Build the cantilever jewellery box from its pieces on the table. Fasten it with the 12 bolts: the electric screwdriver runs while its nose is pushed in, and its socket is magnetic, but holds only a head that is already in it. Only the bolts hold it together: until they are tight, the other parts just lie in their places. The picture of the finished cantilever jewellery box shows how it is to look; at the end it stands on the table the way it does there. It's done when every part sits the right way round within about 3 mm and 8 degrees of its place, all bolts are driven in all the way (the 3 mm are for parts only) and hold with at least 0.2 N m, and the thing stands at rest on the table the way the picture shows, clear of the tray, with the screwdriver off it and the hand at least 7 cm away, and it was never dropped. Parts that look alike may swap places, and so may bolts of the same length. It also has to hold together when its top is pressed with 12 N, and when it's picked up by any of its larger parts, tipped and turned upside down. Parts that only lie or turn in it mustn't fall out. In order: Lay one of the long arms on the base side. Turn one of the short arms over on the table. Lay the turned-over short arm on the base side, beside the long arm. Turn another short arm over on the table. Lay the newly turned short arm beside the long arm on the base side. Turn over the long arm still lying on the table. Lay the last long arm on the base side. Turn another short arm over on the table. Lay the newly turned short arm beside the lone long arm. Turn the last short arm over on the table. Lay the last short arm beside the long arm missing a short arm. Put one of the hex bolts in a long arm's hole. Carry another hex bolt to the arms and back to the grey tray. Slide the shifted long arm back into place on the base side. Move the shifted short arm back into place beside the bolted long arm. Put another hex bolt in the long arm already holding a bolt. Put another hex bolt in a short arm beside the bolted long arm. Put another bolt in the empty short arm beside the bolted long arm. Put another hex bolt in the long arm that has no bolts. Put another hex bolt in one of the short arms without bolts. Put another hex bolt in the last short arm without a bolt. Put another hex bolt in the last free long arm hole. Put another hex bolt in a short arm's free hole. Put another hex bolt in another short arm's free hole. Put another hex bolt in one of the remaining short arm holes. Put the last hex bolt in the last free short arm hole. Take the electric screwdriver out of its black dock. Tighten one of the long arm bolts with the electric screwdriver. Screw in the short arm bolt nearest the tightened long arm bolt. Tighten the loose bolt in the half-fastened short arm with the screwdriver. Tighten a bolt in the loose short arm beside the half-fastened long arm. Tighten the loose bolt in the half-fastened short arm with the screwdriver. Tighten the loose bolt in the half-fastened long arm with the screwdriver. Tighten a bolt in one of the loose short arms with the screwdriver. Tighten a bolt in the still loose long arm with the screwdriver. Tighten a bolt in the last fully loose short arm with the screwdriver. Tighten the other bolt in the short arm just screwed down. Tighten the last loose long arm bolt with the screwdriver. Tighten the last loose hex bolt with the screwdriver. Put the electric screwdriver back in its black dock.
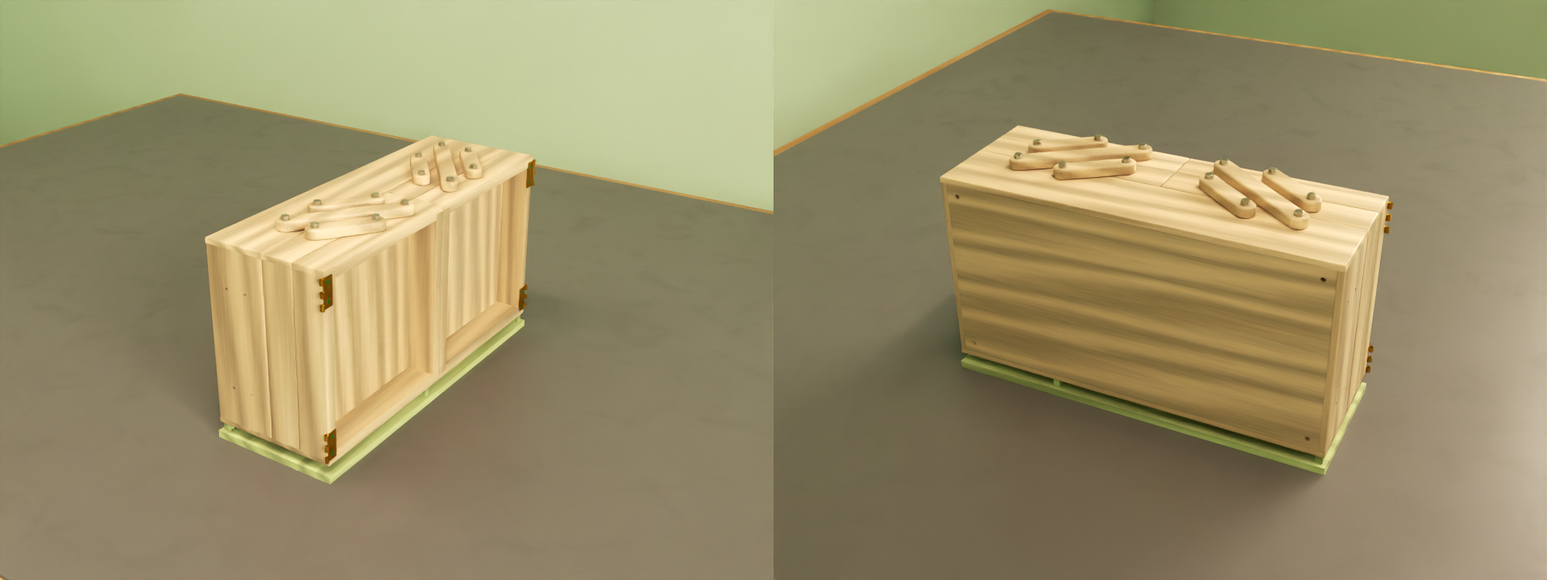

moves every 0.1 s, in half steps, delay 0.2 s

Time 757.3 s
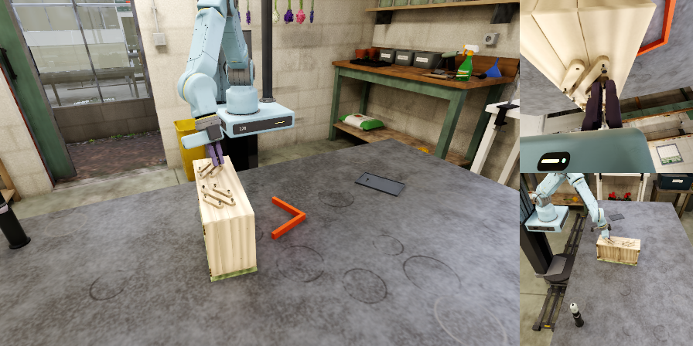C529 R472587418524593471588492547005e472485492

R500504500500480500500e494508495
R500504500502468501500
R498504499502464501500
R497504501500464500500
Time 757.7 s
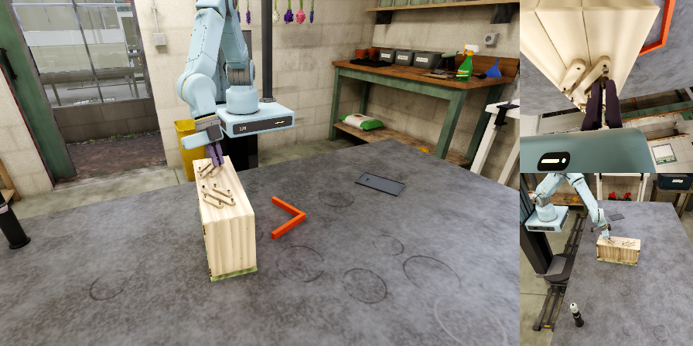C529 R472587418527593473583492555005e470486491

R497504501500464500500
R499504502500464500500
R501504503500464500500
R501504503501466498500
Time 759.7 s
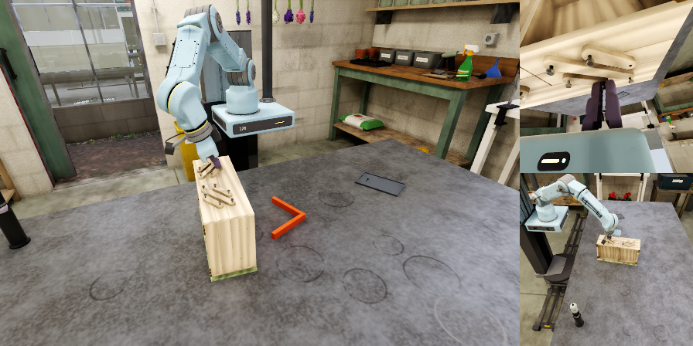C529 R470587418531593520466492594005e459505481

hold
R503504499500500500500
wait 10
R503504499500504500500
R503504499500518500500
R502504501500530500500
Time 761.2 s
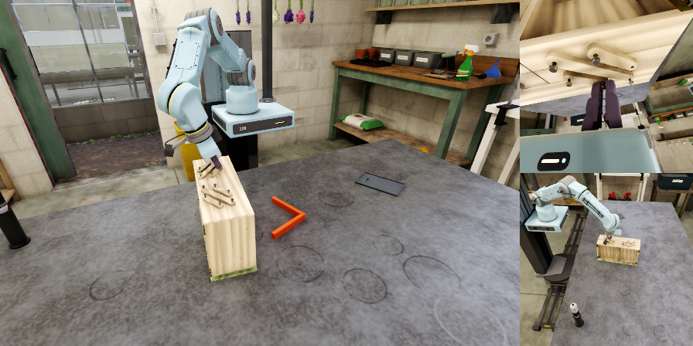C529 R470587418531593521463492593005e459505481

R503504499500536500500
R503504499500536500500
R500504500500536500500
R500504500500536500500
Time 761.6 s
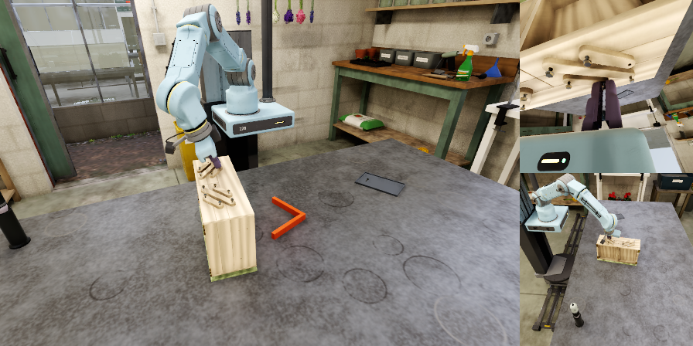C529 R470587418535593513484492598005e459501483

R499506502502536501500e511480510
R501506503502536501500
R502504501502536501500
R502504501502536501500
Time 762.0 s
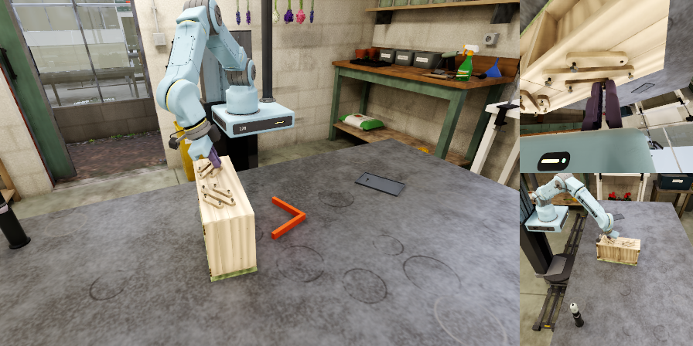C529 R471587418537593502514492599005e460496486

R502504501502536501500
R502504501502536501500
R502504501502536501500
R500504500502534501500
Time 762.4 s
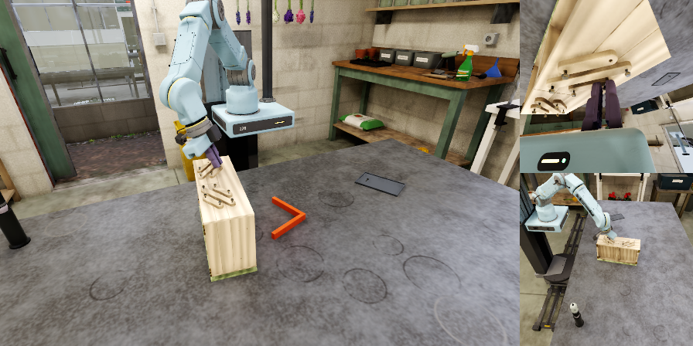C529 R471587418537593492540492591005e462492488

R500504500500534500500
R499504502500536500500
R502504501502536501500
R502504501502534501500
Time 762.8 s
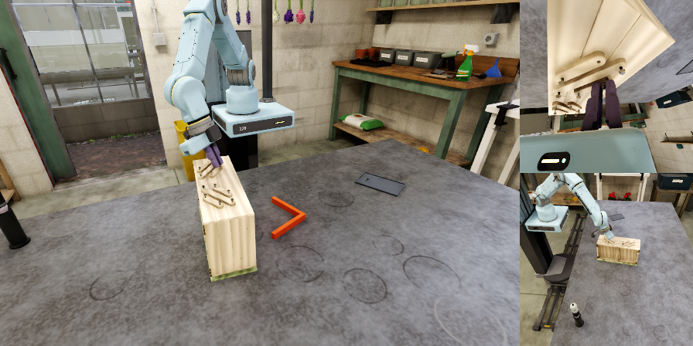C529 R471587418535592483560492580005e464489490

R502504501502536501500
R502502501502536501500
R502504501502536501500
R502504501502530501500
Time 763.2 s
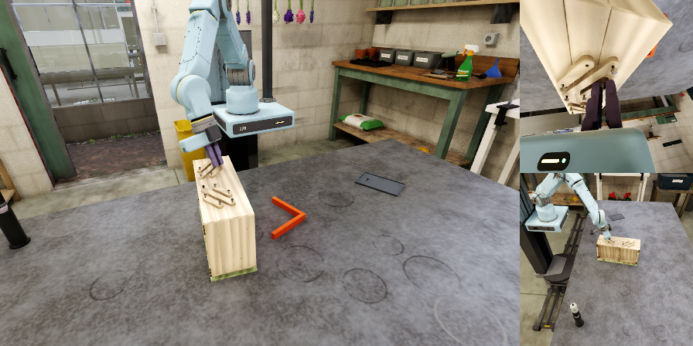C529 R471587418529593475579492561005e469486491

R502504501501518498500
hold
R501504503501502498500
hold
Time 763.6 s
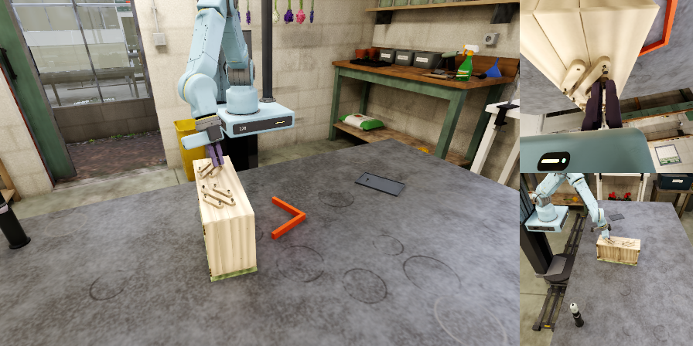C529 R472587418524593471588492547005e471485492

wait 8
R501502503
R501500503
R501498503
hold
hold
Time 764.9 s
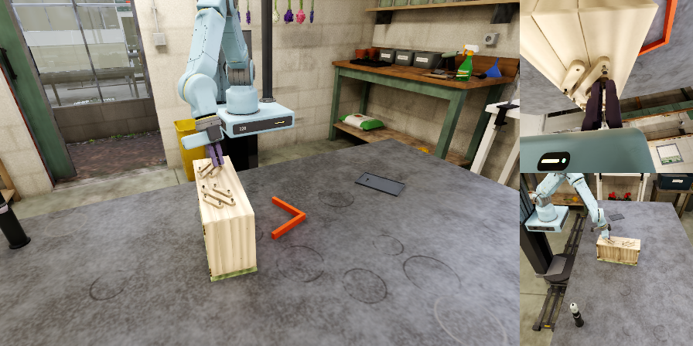C529 R472587418524593471588492547005e471485492

hold
hold
hold
hold
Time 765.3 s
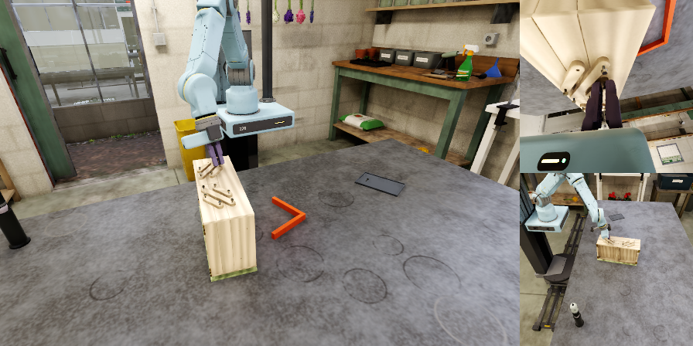C529 R472587418524593471588492546005e471484492

hold
R500500500
hold
hold
hold
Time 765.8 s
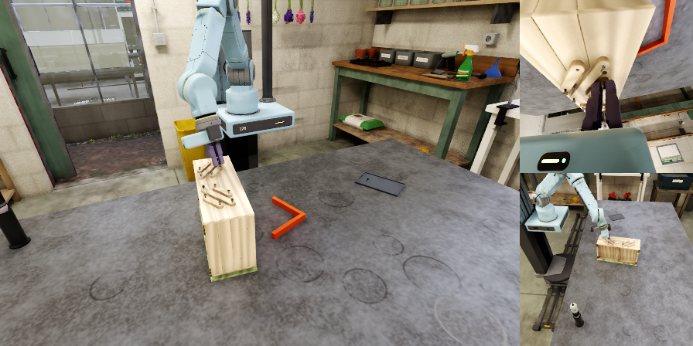C529 R472587418524593471588492546005e471484492

hold
hold
hold
hold
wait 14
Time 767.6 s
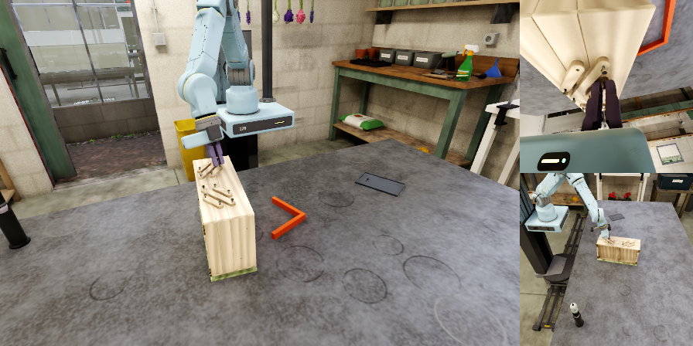C529 R472587418524593471588492546005e471484492

hold
hold
hold
hold
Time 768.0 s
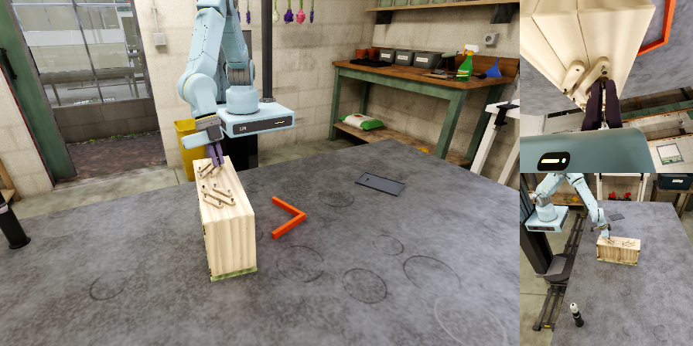C529 R472587418524593471588492546005e471484492

hold
hold
hold
hold
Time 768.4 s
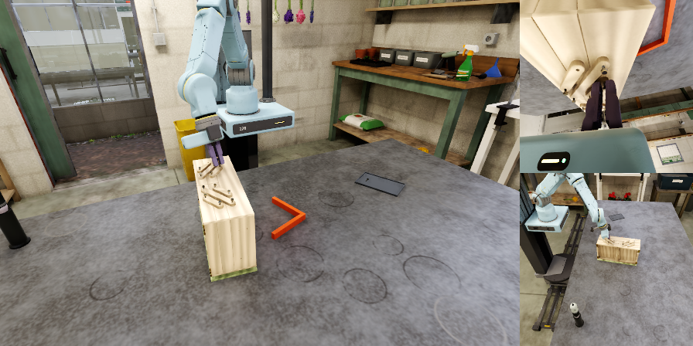C529 R472587418524593471588492546005e471484492

hold
hold
hold
hold
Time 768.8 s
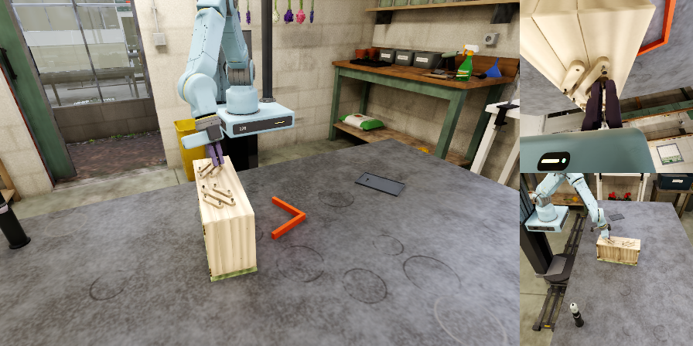C529 R472587418524593471588492546005e471484492

R500500500500500500514
R500500500500500500504
hold
hold
hold
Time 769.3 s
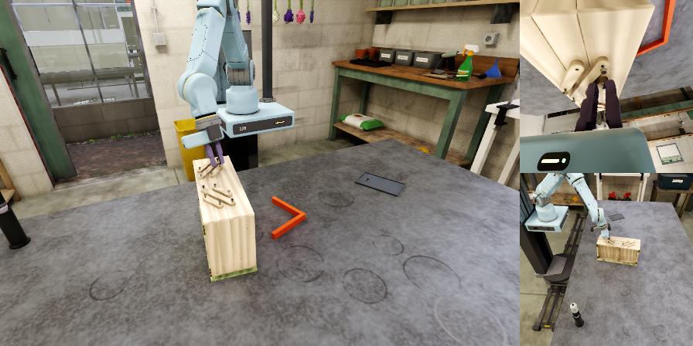C529 R472587418524593471588492546009e471484492

R500494500
R502486501
R507474504502498501500
R512464506504496502500
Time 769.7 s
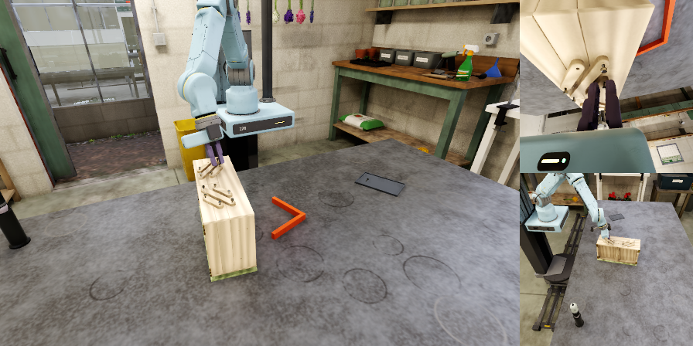C529 R472585418524593471588492546010e472484493

R529468513506488505500
R547482522512480508500
R570492534516470513500e563494505
R585494541520464517500
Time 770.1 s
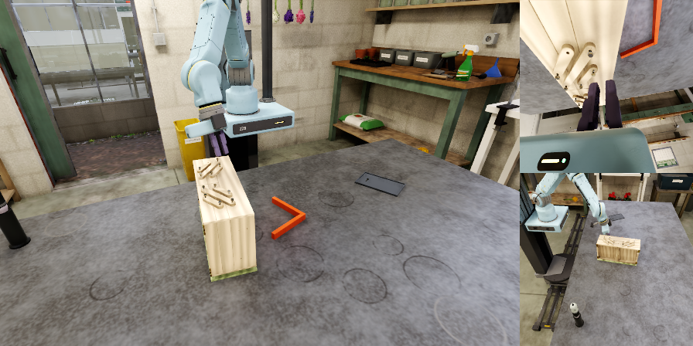C529 R478579421523595478584492553010e478480496

R593492546521462520500
R593494546520460522500
R592494545518460523500
R593492546515460523500
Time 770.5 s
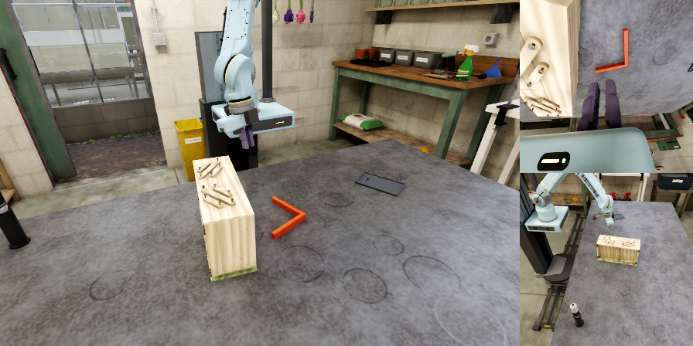C529 R497578431513599497567494574010e494479498

R593492543515460523500
R589494541514460525500
R592498540511460526500
R592496540509460527500
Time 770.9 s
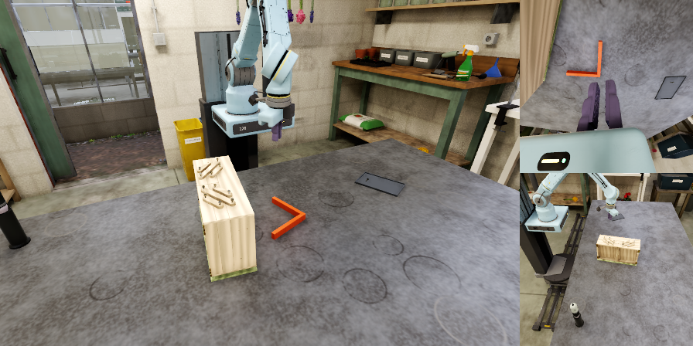C529 R519576441490599510539495592010e510480502

R580498537506466523500
R569500531504470522500
R562504527503472520500e561518525
R565508527501472521500
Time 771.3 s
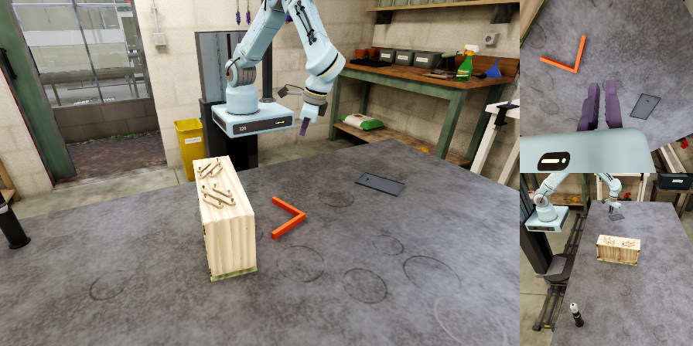C529 R534576448473596509519496598010e524483508

R574518531500468522500
R578528531499466524500
R580542532498464526500
R580550532496466525500
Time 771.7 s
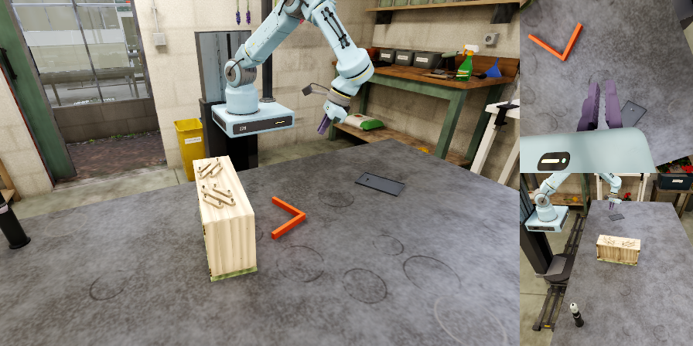C529 R552581456454589499492497600010e539489514

R578554531494466524500
R577556526493468523500
R577562526492470520500
R575564525491470518500
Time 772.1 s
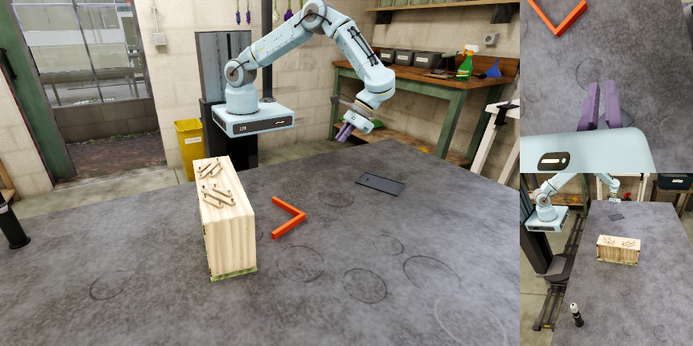C529 R567591461442580484471498596010e555503521

R570566522491470518500
R566568520491472518500
R565570522489472517500
R564570524487472516500
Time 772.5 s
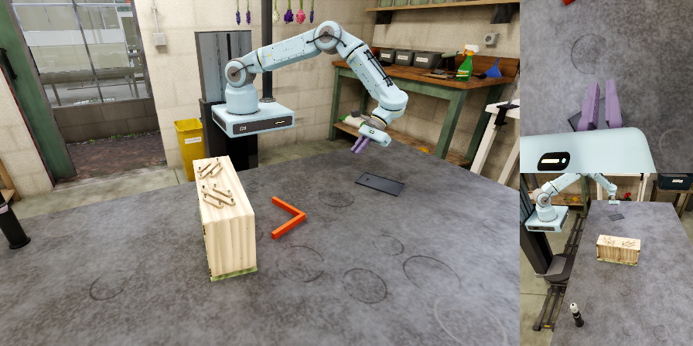C529 R583605466437570466451498587010e568520529

R561568525488474514500
R555564524489478512500
R541550517491482509500
R527536509493488505500
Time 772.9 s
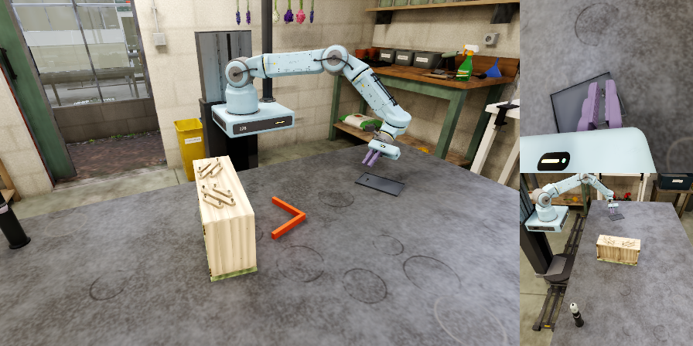C529 R596620472438559449436499577010e575541537

R516522504496494503500
R506514501
R500508500
hold
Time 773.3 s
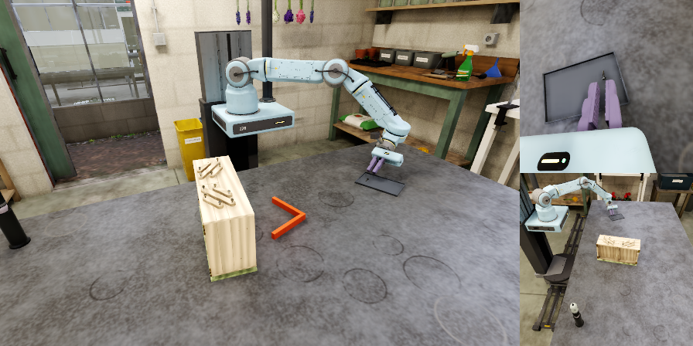C529 R600625473439555443432499573010e577549539

hold
hold
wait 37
R493506492500498500500
R485512486500496500500
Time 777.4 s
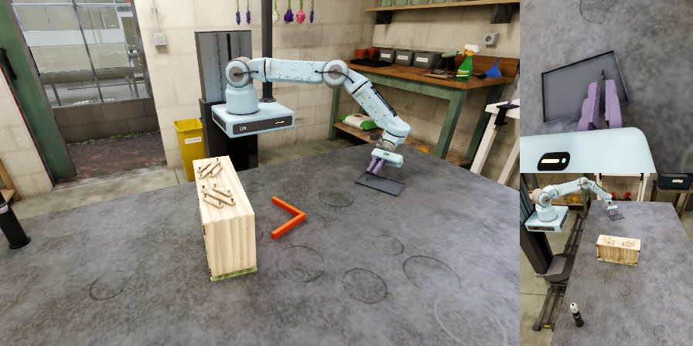C529 R600626473439556443432500573010e576549539

R484514483500496500500
R487514486
R491510491
R496506494
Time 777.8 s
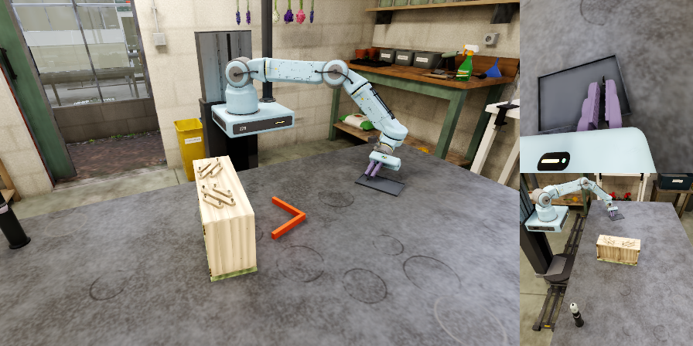C529 R597629470440556442430500572010e576549538

R499504497
R499504497
hold
hold
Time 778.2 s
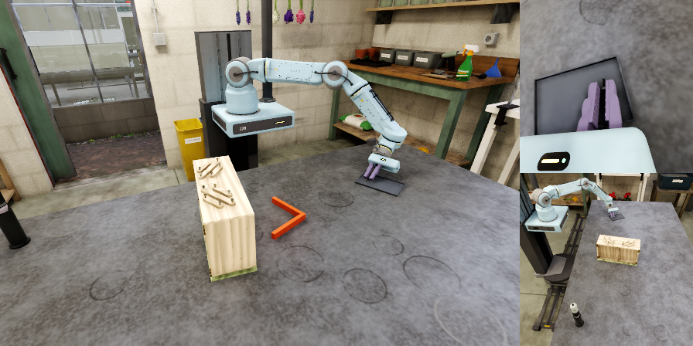C529 R596630469440556442430500572010e576550537

R500500500500500500490
hold
hold
hold
hold
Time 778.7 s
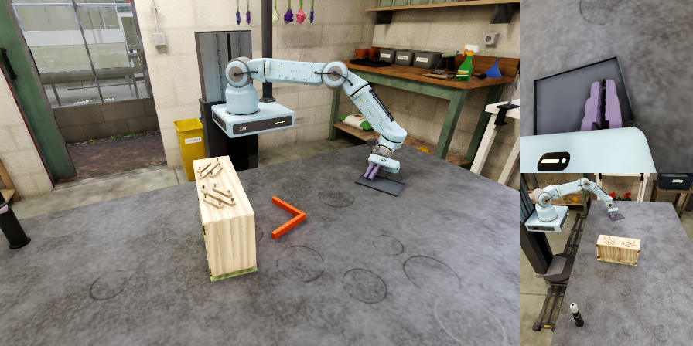C529 R596630469440556442430500572006e576550537

hold
hold
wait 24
R500492500
R498478499
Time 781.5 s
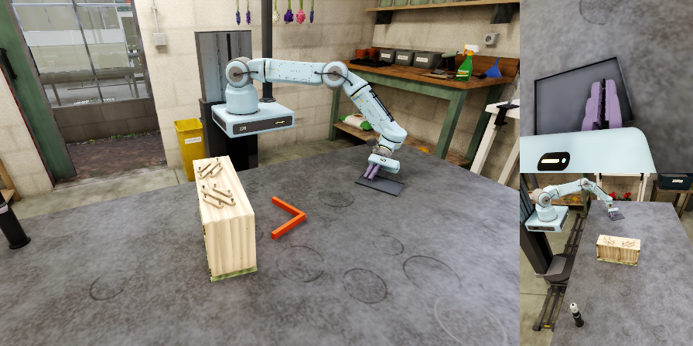C529 R596630469440556442430500572005e576550537

R486460497504500497500
R463446490508502493500
R446434483511506488500
R438430481512506486500
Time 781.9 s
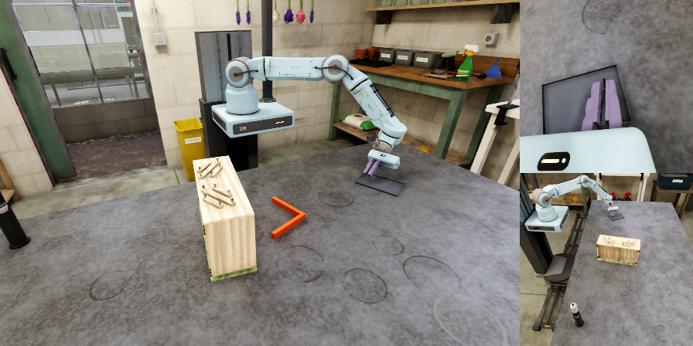C529 R592622468442559444430499572005e575539536

R436432481512506486500
R434434480514506487500
R432434479514506487500
R431438481514506487500
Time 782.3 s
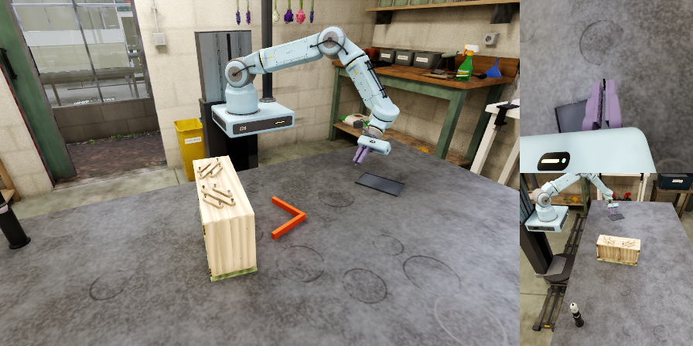C529 R578607463446569452433500575005e567514531

R430440480512506486500
R425440475513508484500
R422440473514508482500e424424472
R422444473515506483500
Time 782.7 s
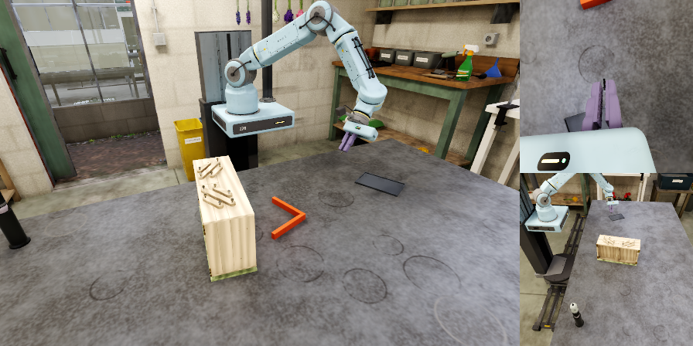C529 R563594459452579461437500578005e553495524

R423450474515506483500
R421456475515508480500
R417464478515508480500
R415472477515508480500
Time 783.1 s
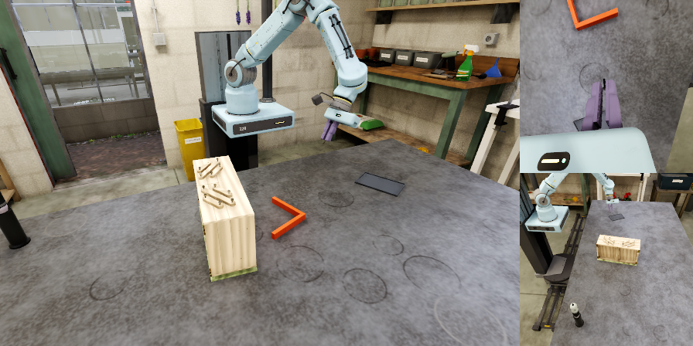C529 R544582453464589474441500581005e535482518

R419480474512508481500
R434490475510506485500
R438496477510504485500
R431500476511506483500
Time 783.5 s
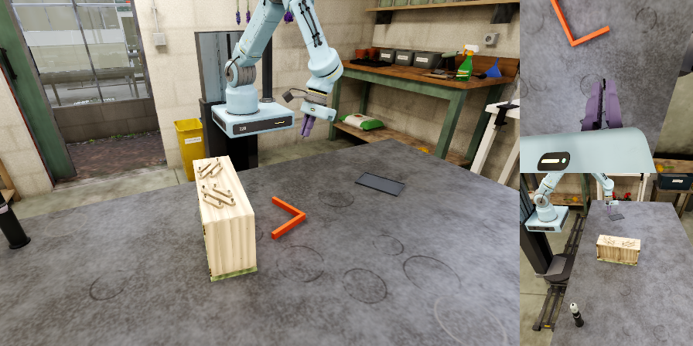C529 R529578448473595483445499584005e517475512

R420502472512508481500
R416502471513508480500
R413502469515508476500
R411502468513508475500
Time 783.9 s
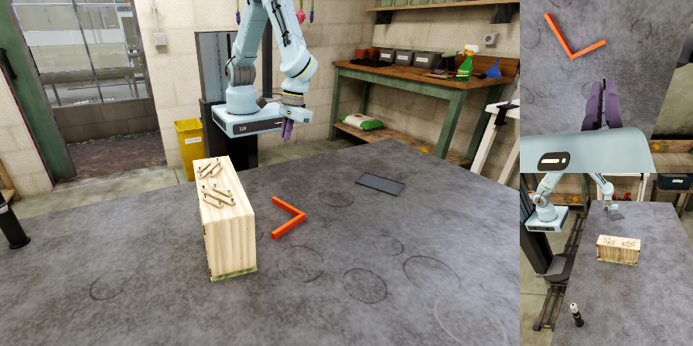C529 R513578442486599493449499586005e501475505

R408504469512508477500
R409502471512508477500
R411504472513508475500
R412506470512508477500
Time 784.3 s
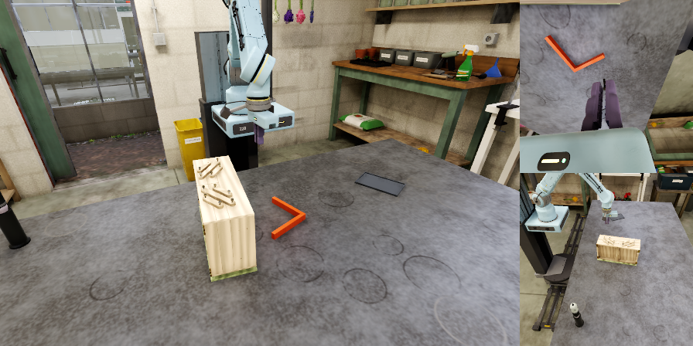C529 R493579435503600502454499589005e480478498

R410506470512508477500
R409504471510508476500e422544476
R416504475510508476500
R430504478510506480500
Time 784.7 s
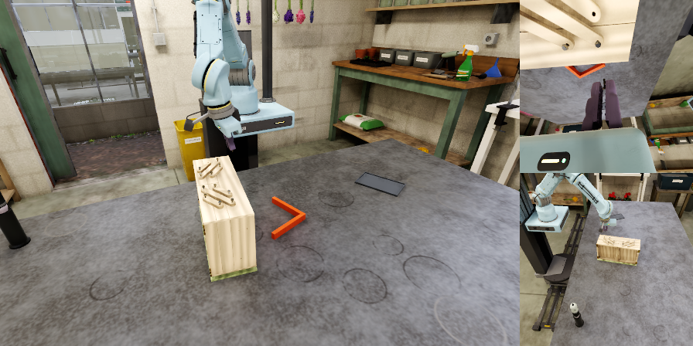C529 R474580429522597510459499591005e462486492

R448508482506506488500
R470516489502504492500
R486518493
R495514497
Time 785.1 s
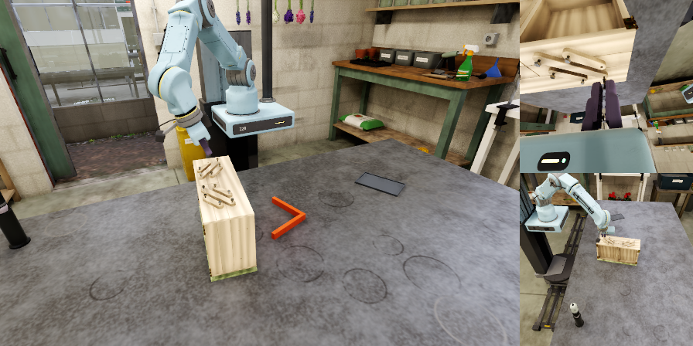C529 R461582425533593514463499593005e452494489

R500508500
hold
hold
hold
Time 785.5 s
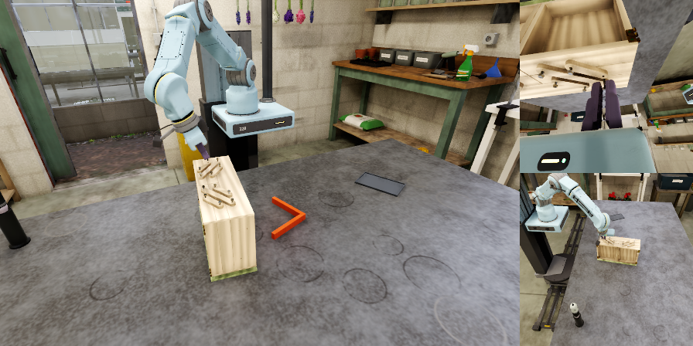C529 R461584425533593514463499593005e451496488

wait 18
R502502501
R503504499
R503504499
R500504500
hold
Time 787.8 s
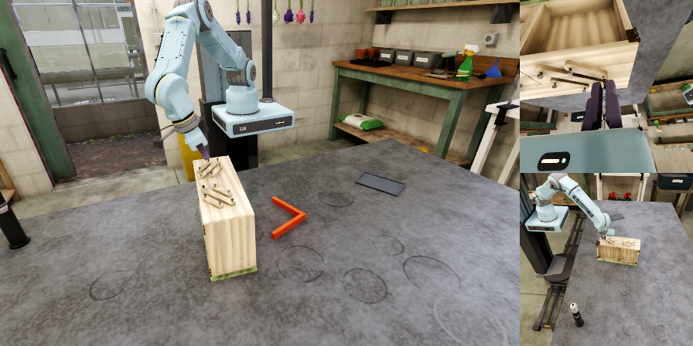C529 R462584425533593514463499593005e452496488

R498502499
hold
R500502500
R502502501
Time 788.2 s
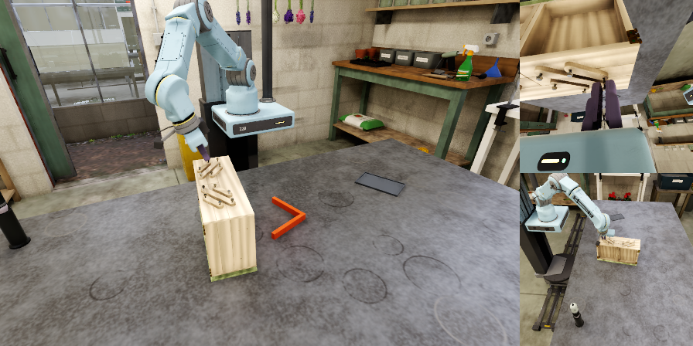C529 R461585425533593514463499593005e452496488

R503504499
hold
hold
hold
